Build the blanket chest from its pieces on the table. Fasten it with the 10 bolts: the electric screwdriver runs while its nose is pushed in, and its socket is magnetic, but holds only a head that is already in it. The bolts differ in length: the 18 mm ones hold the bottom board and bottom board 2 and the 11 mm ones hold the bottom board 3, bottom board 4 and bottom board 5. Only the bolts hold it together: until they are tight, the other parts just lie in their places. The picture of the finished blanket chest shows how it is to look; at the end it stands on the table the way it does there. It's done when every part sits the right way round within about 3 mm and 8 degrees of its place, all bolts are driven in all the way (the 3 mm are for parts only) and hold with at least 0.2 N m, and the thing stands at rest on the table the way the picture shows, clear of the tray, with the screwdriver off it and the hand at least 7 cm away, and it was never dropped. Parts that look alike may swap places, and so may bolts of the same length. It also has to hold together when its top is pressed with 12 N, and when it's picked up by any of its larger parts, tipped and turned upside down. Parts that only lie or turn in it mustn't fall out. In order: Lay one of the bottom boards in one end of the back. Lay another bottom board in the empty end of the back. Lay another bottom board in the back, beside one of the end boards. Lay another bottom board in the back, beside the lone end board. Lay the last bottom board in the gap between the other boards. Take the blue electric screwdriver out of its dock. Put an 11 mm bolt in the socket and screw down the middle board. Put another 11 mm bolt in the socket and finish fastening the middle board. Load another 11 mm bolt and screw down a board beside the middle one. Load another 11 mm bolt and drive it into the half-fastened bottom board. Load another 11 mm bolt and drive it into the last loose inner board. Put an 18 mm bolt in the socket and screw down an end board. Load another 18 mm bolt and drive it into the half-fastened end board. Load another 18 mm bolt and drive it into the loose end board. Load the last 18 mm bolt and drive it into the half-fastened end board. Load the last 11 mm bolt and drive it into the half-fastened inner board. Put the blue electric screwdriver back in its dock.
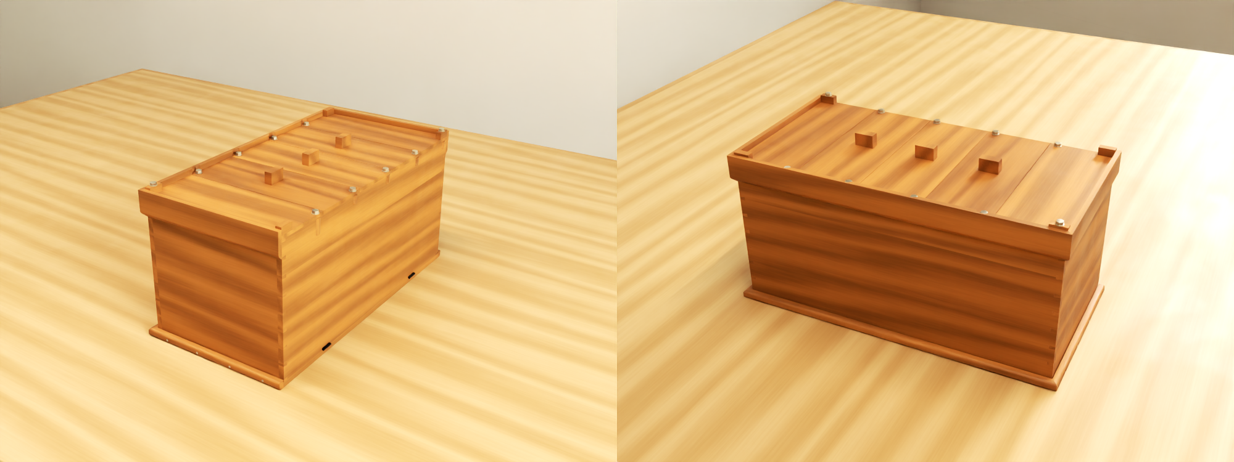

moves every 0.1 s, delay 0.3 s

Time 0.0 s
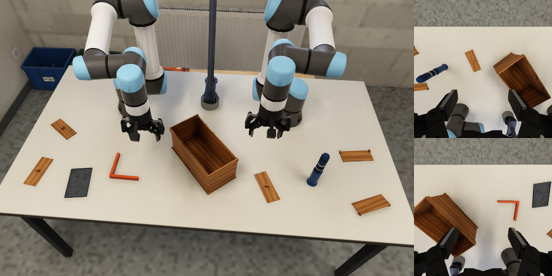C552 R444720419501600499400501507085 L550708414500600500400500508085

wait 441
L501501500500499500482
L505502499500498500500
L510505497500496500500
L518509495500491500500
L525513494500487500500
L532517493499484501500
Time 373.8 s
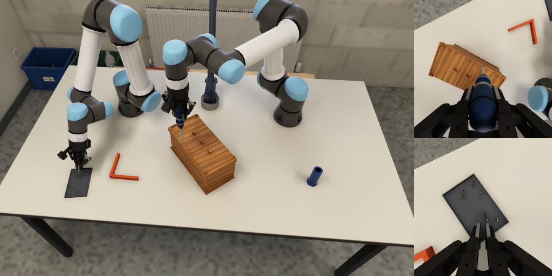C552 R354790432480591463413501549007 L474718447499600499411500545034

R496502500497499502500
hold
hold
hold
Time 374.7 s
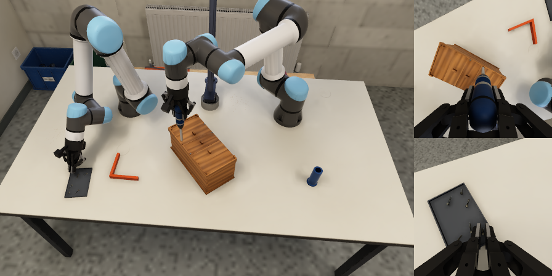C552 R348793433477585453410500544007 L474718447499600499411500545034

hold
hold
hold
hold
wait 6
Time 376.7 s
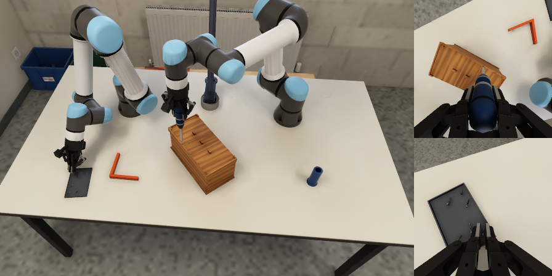C552 R348793433477585453410500544007 L474718447499600499411500545034

hold
hold
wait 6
L501501500
R500502499 L501504500
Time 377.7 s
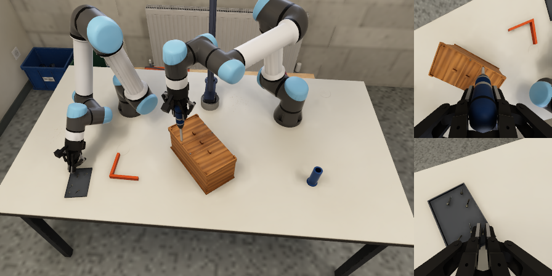C552 R348793433477585453410500544007 L474718447499600499411500545034

R499503499 L501506501
R499503500500501500500 L501507502
R500503500 L501505502
R500504500 L501504501
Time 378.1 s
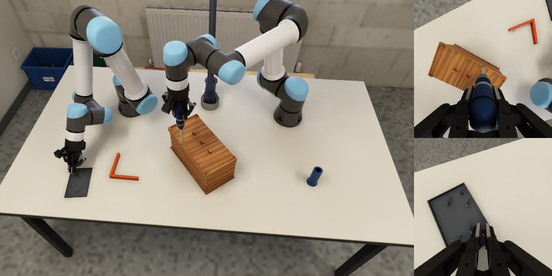C552 R348794432477585453410500544007 L474720447499600499411500545034

R500503500 L501504501
R500502499 L500504501
R500502499
R499502500 L499501500
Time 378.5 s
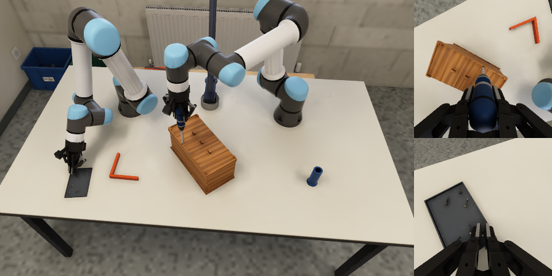C552 R348795432477585453411500545007 L475722448499600499411500545034

R500502500
R500503500 L500501500
R500503500
L500501499
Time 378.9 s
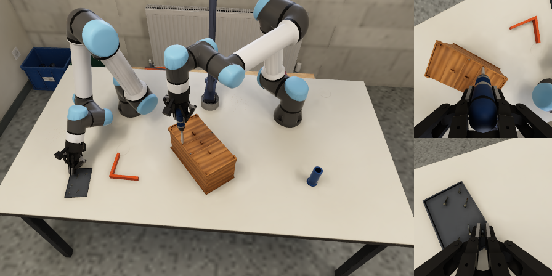C552 R348796432476585453411500545007 L474723448499600499411500545034

R500501500
R500502500 L501501499
hold
L501500500
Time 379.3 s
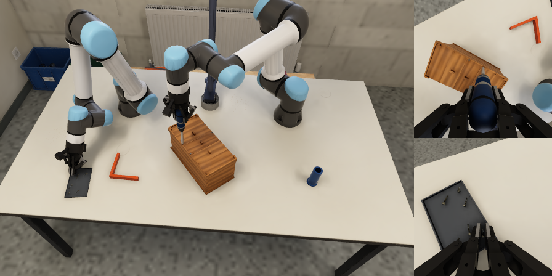C552 R348797432477585453411500545007 L474724448499600499411500545034

hold
L500499501
L499499500
L499500499
